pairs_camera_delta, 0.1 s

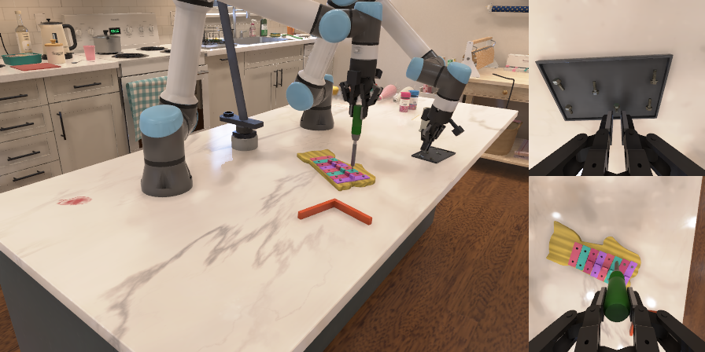R 281 -198 1228, -1 92 39, 71 28 -64, 29. L 590 -115 1494, -16 82 55, -77 25 -59, 11. Camera 516, 1 -92 -39

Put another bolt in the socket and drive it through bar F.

R: position x=+0 y=+0 z=+0 grip=-29 | L: position x=+0 y=+5 z=+3
